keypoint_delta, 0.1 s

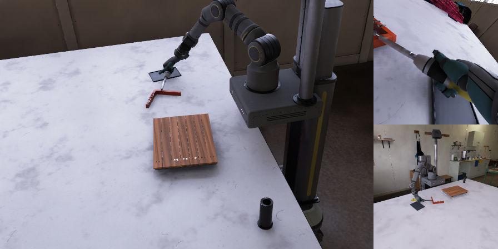R -150 1038 1807, -4 96 -26, -99 0 14, 0, tips 57 80 65, 18 26 65, 4 24 53. Base. Camera 1802, -4 59 80, 100 6 0

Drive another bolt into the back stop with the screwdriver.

R501495505499501501499501501t497501502i500500493m500503496
